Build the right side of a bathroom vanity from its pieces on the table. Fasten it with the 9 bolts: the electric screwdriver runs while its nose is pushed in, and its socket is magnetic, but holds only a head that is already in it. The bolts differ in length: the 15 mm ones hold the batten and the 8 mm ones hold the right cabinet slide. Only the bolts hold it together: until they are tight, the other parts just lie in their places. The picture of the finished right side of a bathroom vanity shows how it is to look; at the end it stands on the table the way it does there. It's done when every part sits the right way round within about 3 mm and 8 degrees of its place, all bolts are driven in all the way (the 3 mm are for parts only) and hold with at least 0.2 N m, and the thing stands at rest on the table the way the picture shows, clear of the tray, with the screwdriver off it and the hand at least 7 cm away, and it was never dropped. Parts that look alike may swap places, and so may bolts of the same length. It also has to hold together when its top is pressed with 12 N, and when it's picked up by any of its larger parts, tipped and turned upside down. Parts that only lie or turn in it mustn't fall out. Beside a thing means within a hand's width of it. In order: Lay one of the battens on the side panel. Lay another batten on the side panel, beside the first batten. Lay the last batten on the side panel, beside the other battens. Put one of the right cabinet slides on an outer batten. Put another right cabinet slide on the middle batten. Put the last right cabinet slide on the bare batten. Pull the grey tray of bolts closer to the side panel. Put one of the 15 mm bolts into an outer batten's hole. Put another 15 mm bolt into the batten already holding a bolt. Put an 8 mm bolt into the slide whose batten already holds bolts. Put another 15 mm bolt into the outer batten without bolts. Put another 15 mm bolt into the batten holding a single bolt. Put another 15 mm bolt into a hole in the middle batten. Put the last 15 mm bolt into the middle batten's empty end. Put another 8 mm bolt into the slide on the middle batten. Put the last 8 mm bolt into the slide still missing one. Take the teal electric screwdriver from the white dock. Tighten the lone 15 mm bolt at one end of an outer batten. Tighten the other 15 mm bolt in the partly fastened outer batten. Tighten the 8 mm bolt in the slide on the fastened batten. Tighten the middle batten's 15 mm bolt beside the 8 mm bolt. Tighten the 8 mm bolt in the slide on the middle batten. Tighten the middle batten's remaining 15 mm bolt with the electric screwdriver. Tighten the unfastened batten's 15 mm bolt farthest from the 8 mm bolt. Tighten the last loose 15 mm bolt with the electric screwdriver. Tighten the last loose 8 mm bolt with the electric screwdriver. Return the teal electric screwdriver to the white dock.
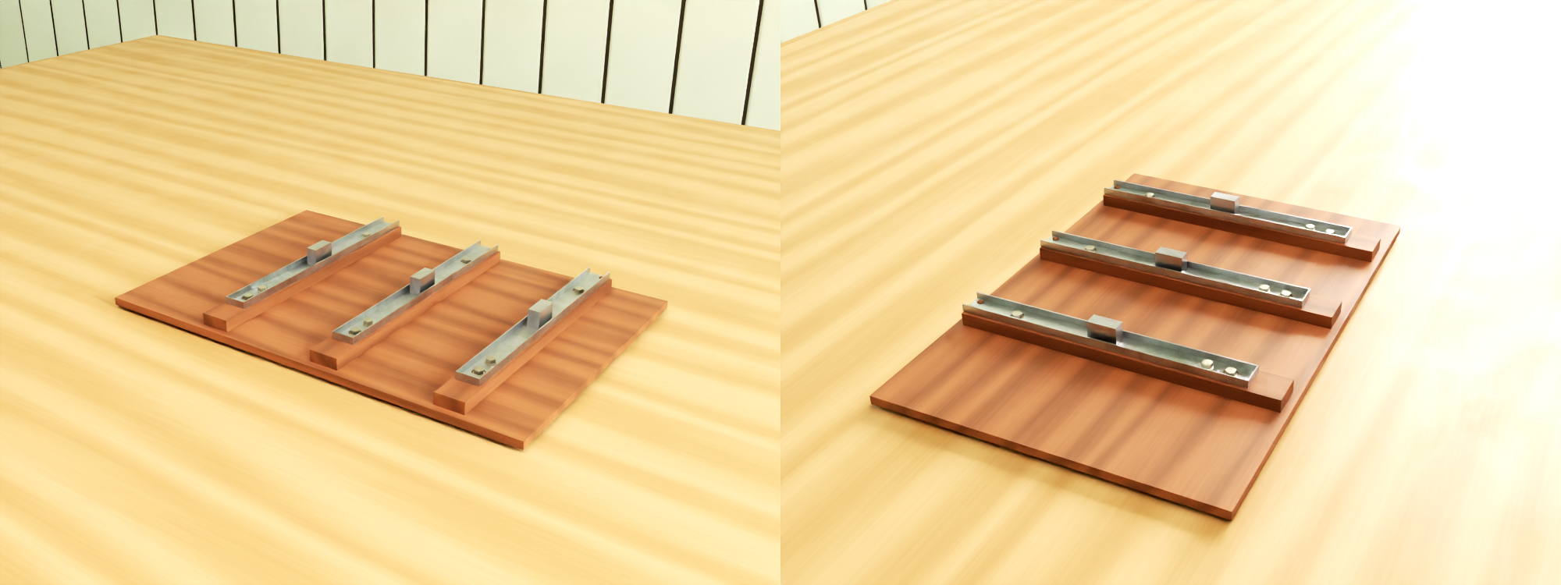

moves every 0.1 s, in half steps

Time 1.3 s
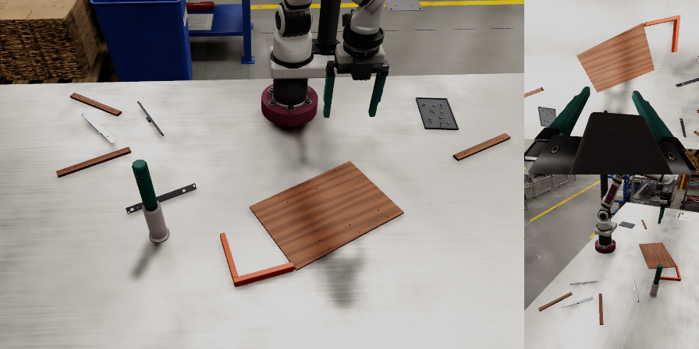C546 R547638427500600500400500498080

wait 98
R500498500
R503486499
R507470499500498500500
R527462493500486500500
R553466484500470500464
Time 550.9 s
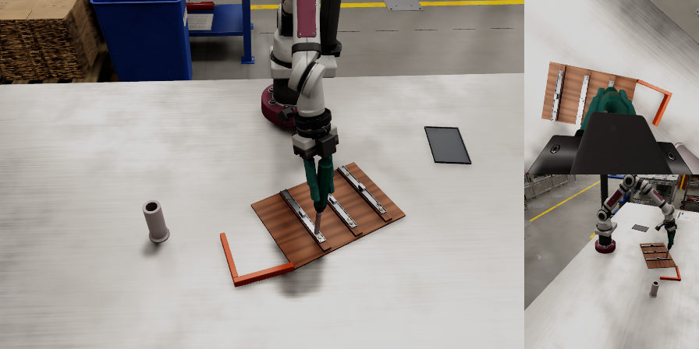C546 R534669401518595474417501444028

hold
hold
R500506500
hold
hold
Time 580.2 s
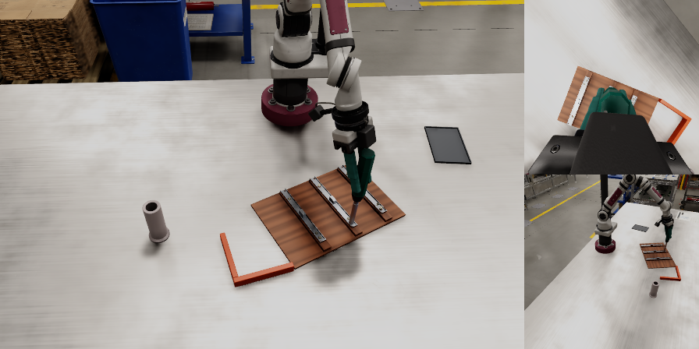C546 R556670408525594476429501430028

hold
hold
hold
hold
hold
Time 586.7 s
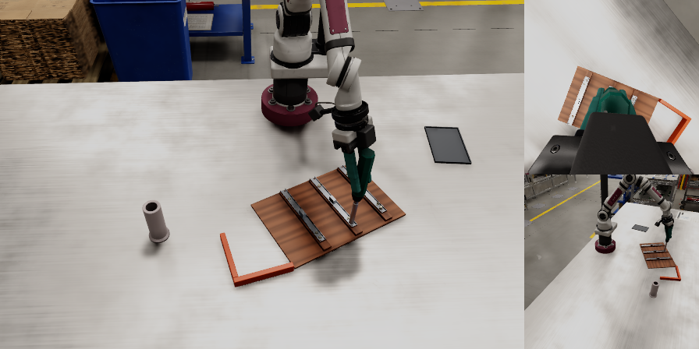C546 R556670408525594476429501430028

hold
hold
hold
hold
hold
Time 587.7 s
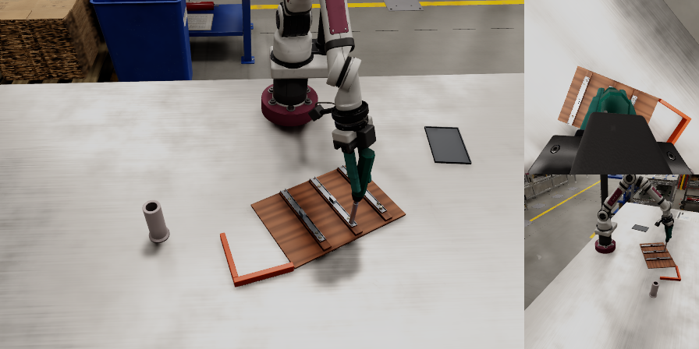C546 R556670408525594476429501430028

hold
hold
hold
hold
hold
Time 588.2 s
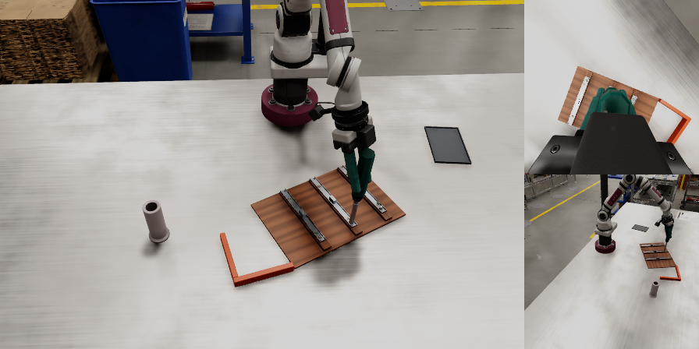C546 R556670408525594476429501430028

hold
hold
hold
hold
hold
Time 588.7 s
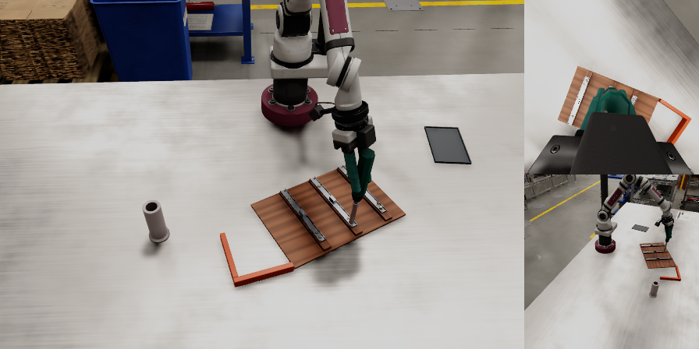C546 R556670408525594476429501430028

hold
hold
hold
hold
hold
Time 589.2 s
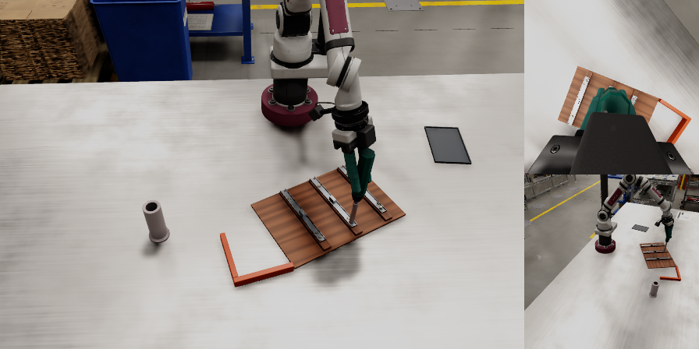C546 R556670408525594476429501430028

hold
hold
hold
hold
hold
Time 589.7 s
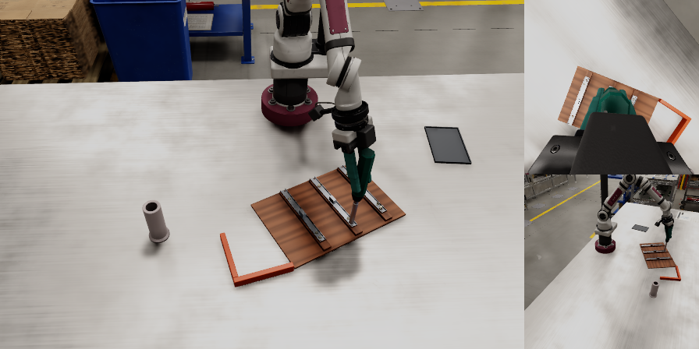C546 R556670408525594476429501430028

hold
hold
hold
hold
hold
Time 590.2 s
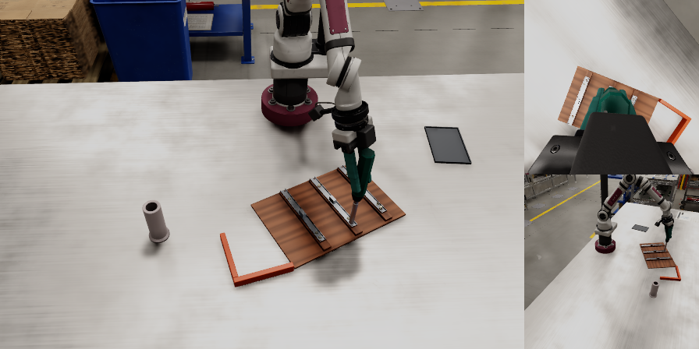C546 R556670408525594476429501430028

hold
R500498500
R500500500
R500502500
R500504500
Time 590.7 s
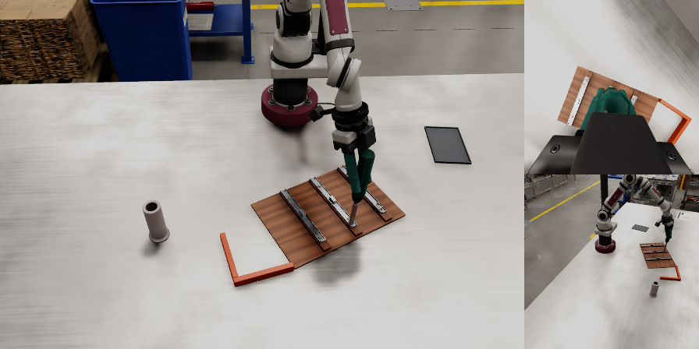C546 R556670408525594476429501430028

R500504500
R500506500
hold
hold
hold
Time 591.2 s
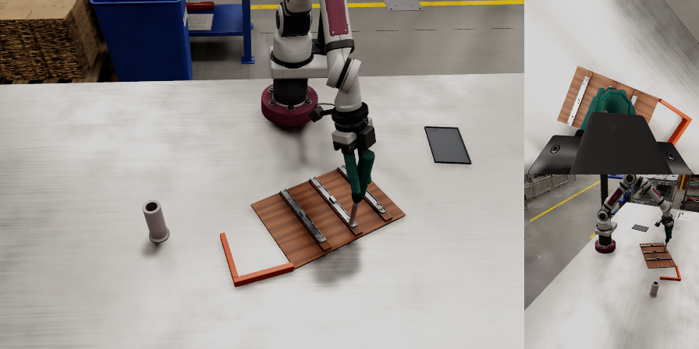C546 R556670408525594476429501430028

hold
hold
R500506500
hold
hold
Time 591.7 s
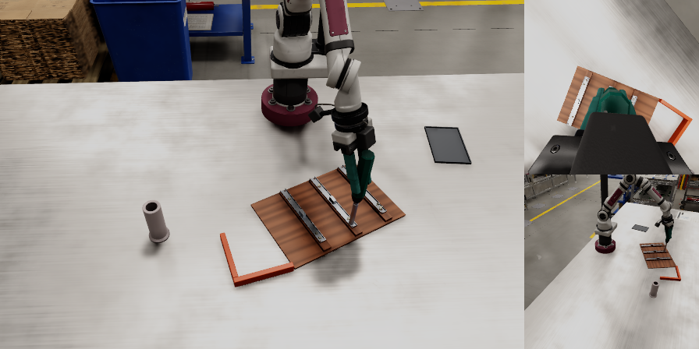C546 R556670408525594476429501430028

hold
hold
hold
hold
hold
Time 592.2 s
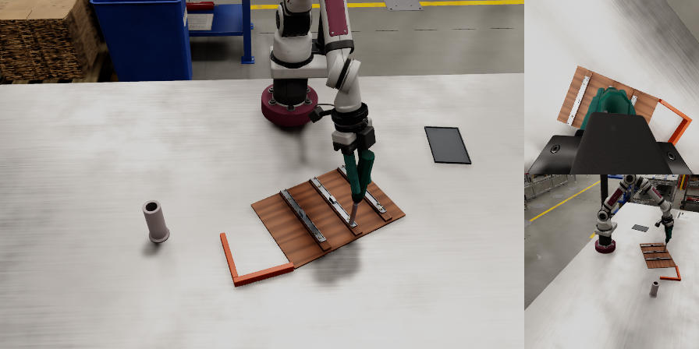C546 R556670408525594476429501429028

hold
hold
hold
hold
hold
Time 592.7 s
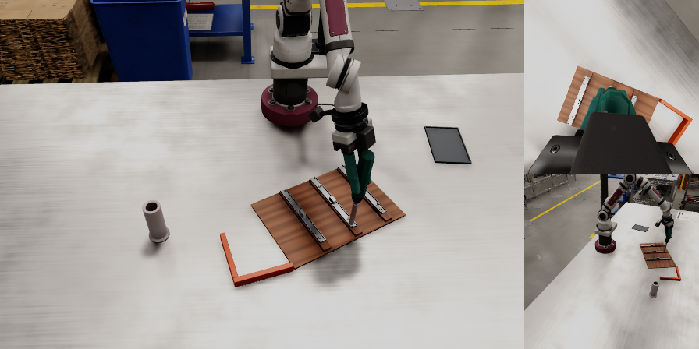C546 R556670408525594476429501430028

hold
hold
hold
hold
hold
hold
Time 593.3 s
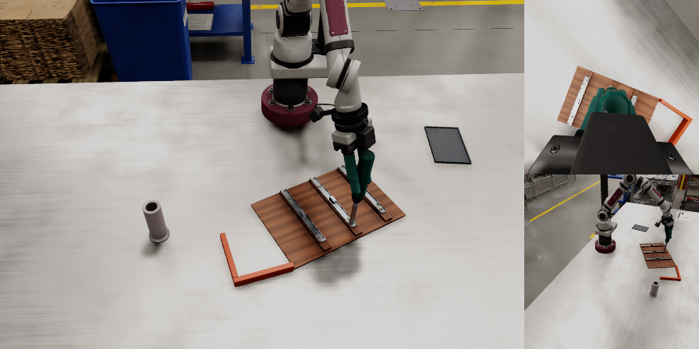C546 R556670408525594476429501430028

hold
R500506500
hold
R502506501
R501506503
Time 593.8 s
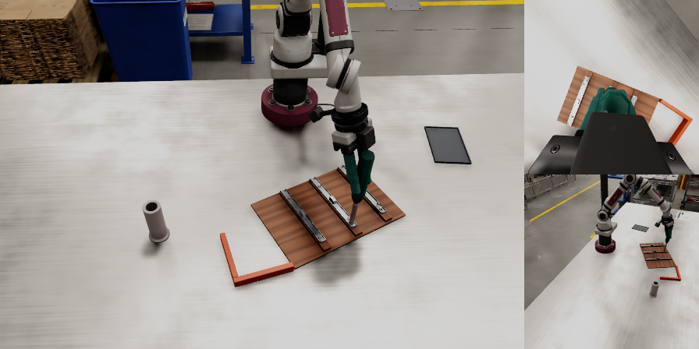C546 R556671408525594476429501430028

hold
R502506501
hold
hold
R500506500
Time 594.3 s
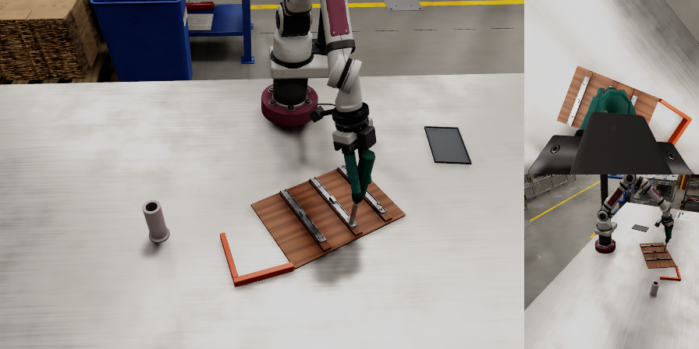C546 R556671408525594476429501430028

R500508500
hold
hold
hold
R500508500
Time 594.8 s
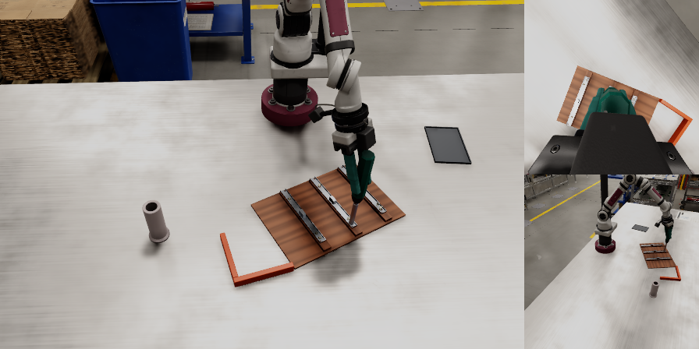C546 R556671408525594476429501430028

hold
hold
hold
hold
hold
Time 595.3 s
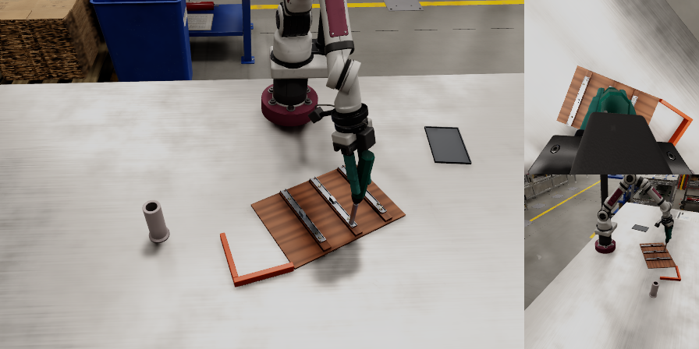C546 R556671408525594476429501430028

hold
hold
hold
hold
hold
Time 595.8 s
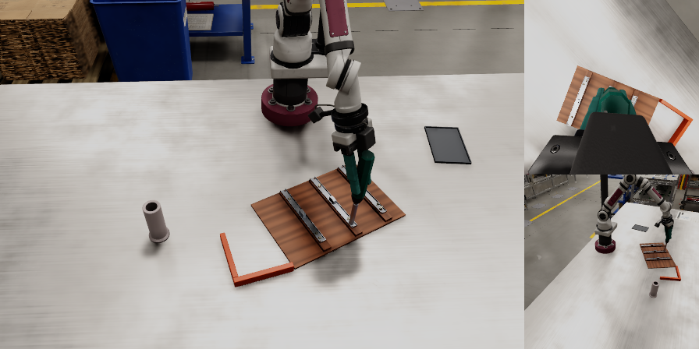C546 R556671408525594476429501430028

hold
hold
hold
hold
hold
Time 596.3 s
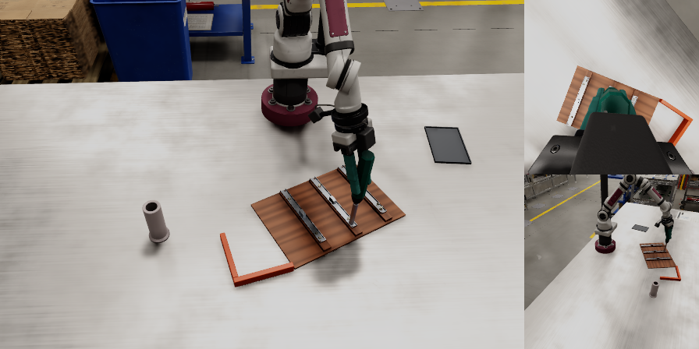C546 R556671408525594476429501430028

hold
hold
hold
hold
hold
hold
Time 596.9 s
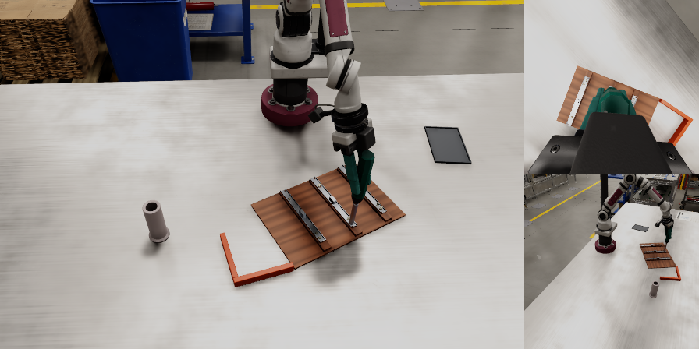C546 R556671408525594476429501430028

hold
hold
hold
hold
hold
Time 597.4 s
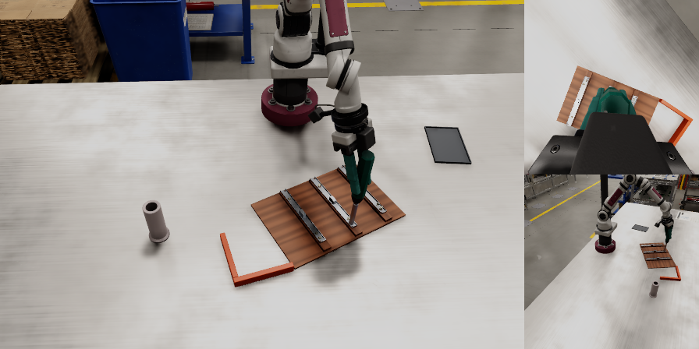C546 R556671408525594476429501430028

hold
hold
hold
hold
hold
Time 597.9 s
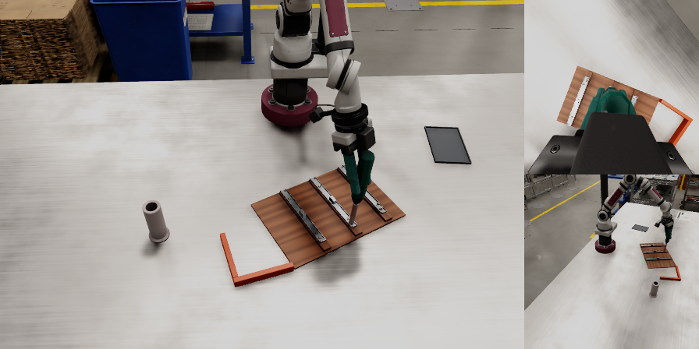C546 R556671408525594476429501430028

hold
hold
hold
hold
hold
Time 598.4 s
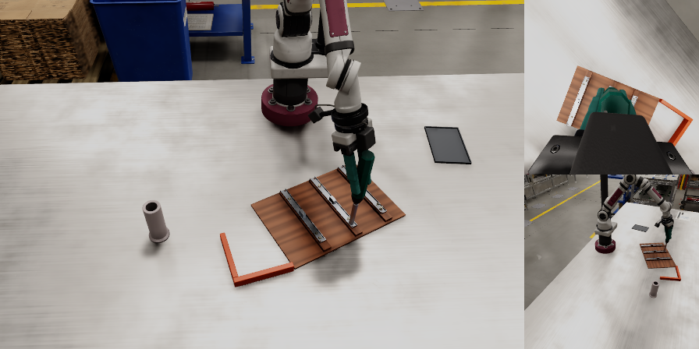C546 R556671408525594476429501430028

hold
hold
hold
hold
hold
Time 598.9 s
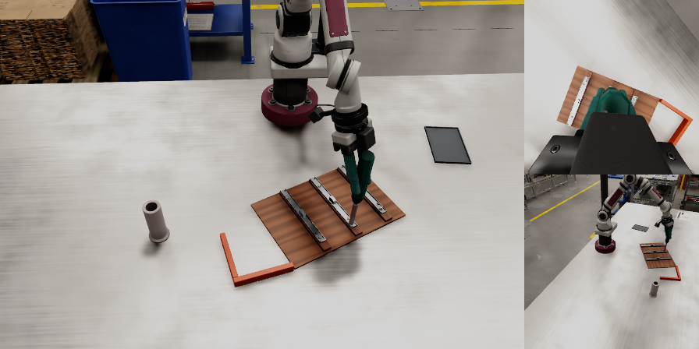C546 R556671408525594476429501430028

hold
hold
hold
R501504498
R502502496504500502500
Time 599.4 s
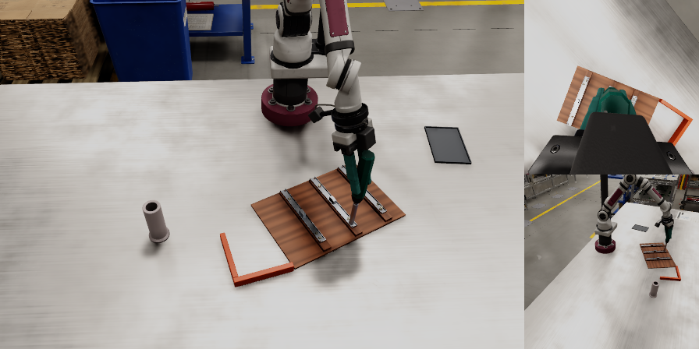C546 R556671408525594477429501430028

R503500493505500504500
R506502492506500505500
R507504490509500504500
R508504488509500504500
R508506488509500504500
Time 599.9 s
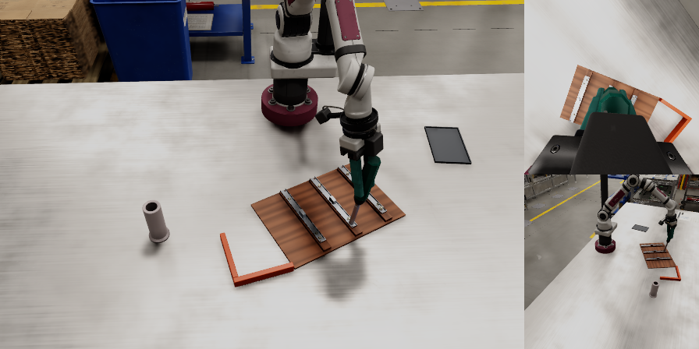C546 R557670405520597485429504430028

R508506488509500504500
R508504488507500503500
R508506488507500503500
R508506488507500503500
R506506487507502503500
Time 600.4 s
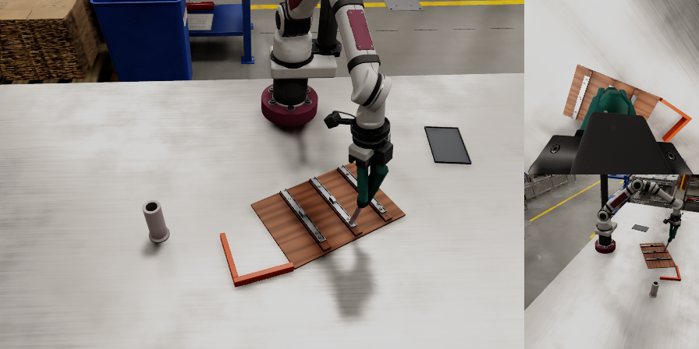C546 R558671402515599493429506430028

R504504491504502502500
R502504495502500501500
R502498496
R502492496
R500484500496500498500
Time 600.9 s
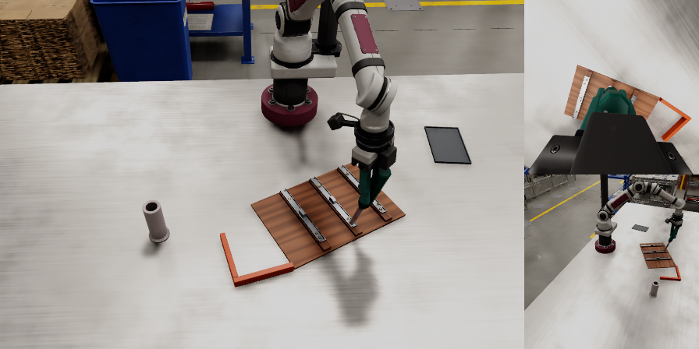C546 R559670401514599496428507431028

R498478505495500498500
R492470518490500493500
R485464535481500489500
R478462545475500487500
R476464544477500488500
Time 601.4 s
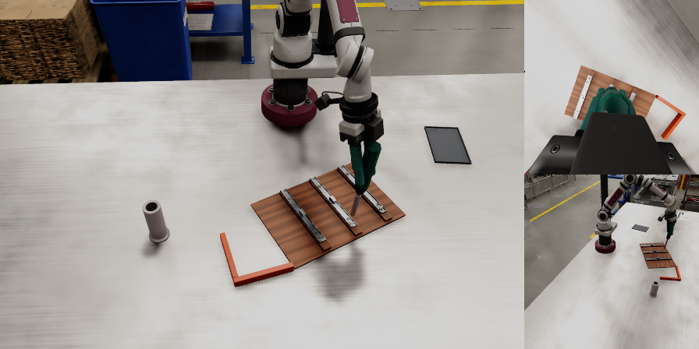C546 R556662408522595480428502430028

R482474531484500491500
hold
R498498504
hold
hold
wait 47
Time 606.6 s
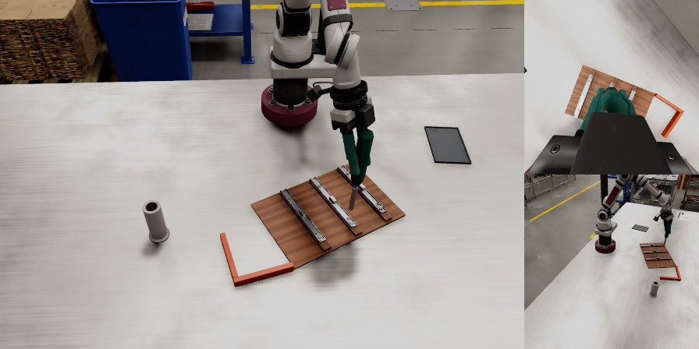C546 R554660411525594476429501430028

R500502500
R499510502
R497520501
R497526501
R497526501
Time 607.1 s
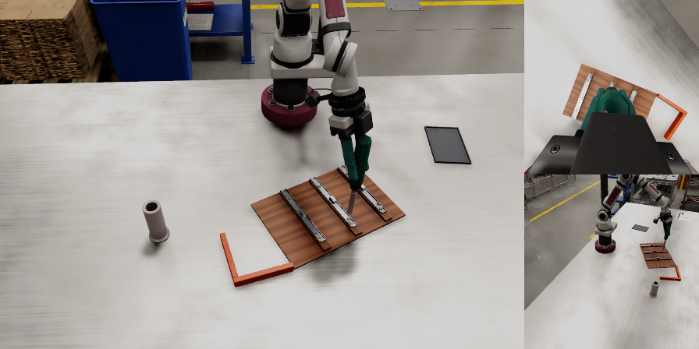C546 R554665411525594476429501430028

R497522501
R496518500
R497512501
R497506501
R497502501
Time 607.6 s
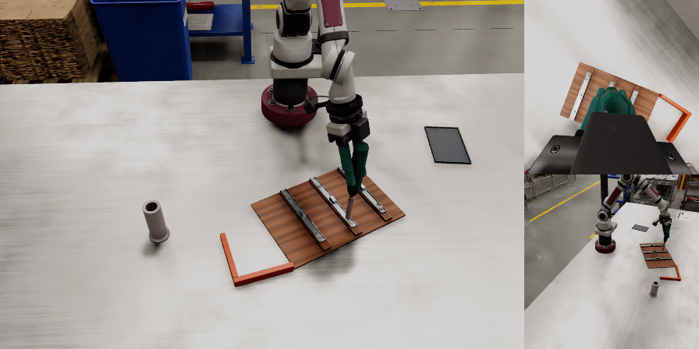C546 R553668411525594476429501430028

R497502501
R499504502
hold
R497502501
R496502500
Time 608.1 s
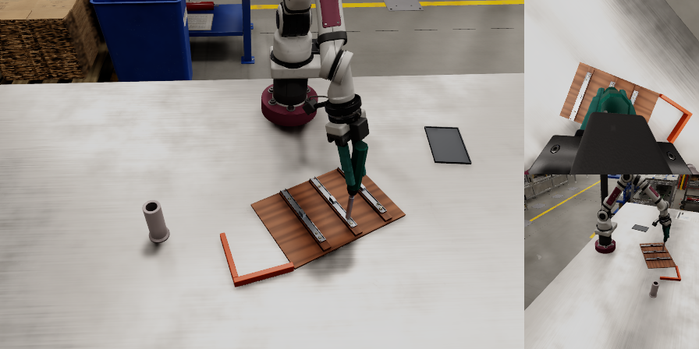C546 R553668412526593475428501430027

R493502501
hold
R500502500
R505500498
R506500496
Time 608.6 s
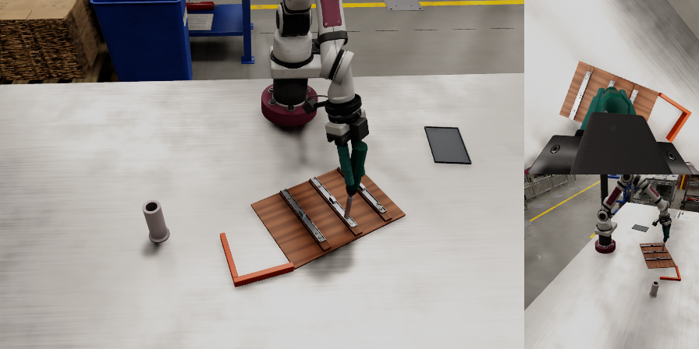C546 R553668411525594476428501430028

R506500496
R503502499
R501502498
R501504498
R501508498
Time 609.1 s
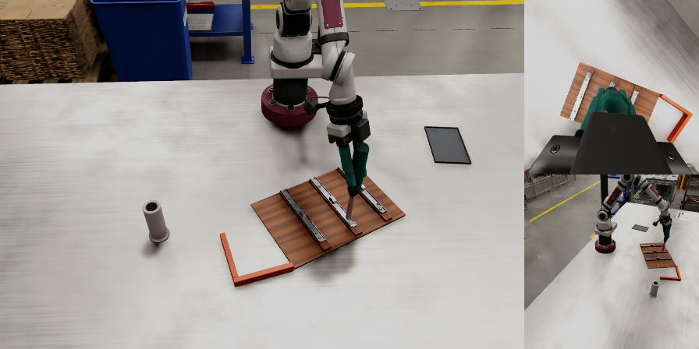C546 R554669411525594476429502430028

R500508500
R499508502
R499510502
R499510502
R500508500
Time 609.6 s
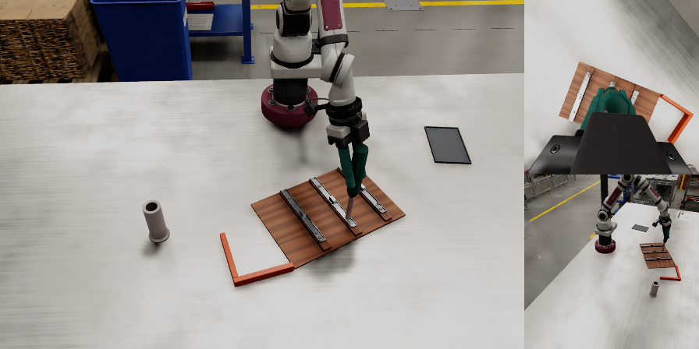C546 R553670411525594476429501430028

R502508501
hold
hold
R500506500
hold
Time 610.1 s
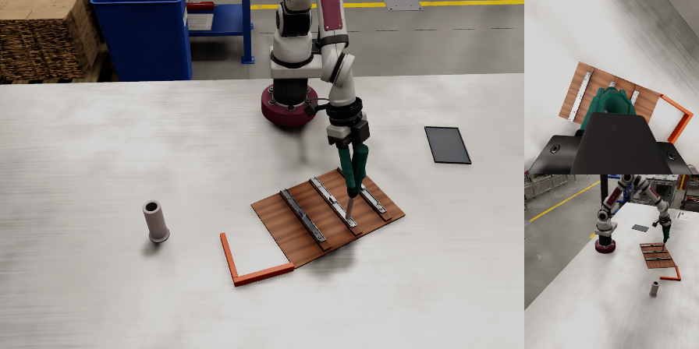C546 R553670411525594476429501430028

R498508499
hold
hold
hold
hold
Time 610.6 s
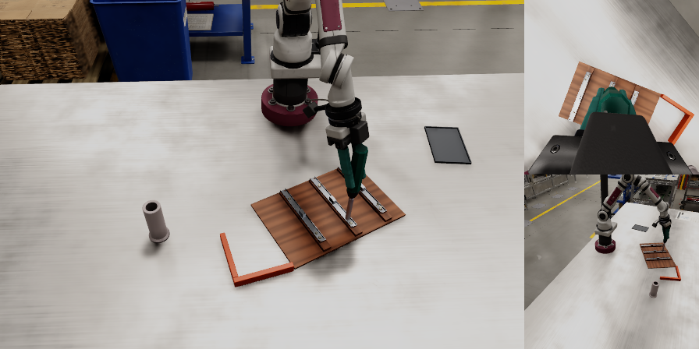C546 R553670411525594476429501430028

hold
R500508500
hold
hold
hold
